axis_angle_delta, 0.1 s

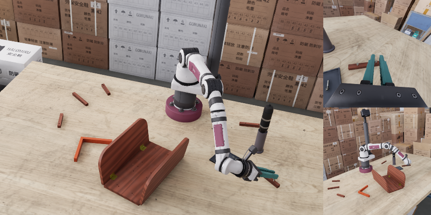R 345 422 50, -48 77 -41, 82 56 11, 13. Camera 1606 226 1195, -79 -16 -59, -25 97 7

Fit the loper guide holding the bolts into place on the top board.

position: -0.3 -0.3 0.5; rotation: -0.08 -0.89 0.44 15.8
